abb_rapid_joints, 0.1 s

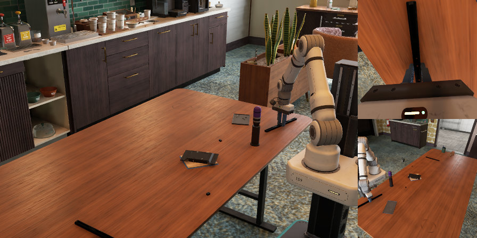R joints 131 32 111 0 37 -124, -268 -376 14, 0 0 -100, -13 -99 0, 18. Torso joints 380. Base. Camera 1685 611 930, -69 -62 -39, -67 74 0
MoveAbsJ [131.2,32.2,110.5,0.0,37.1,-123.5], vmax, fine, tool0;
g_MoveTo 17.8;
Set_torso [380.0];
Set_base [0.0,0.0,0.0];

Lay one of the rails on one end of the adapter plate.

MoveAbsJ [131.3,31.0,110.3,0.0,38.5,-123.6], vmax, fine, tool0;
g_MoveTo 0.2;
